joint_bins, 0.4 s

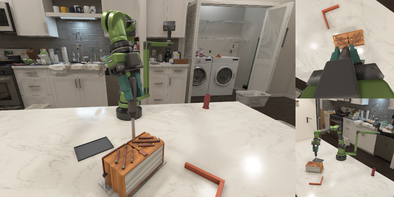R joints 25 12 -28 89 0 80 -76, 341 -299 285, 35 -2 -94, -7 -100 0, 33. Camera 634 -599 417, -59 74 -33, 78 62 0

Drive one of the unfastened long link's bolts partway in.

127 127 128 129 128 127 129 1
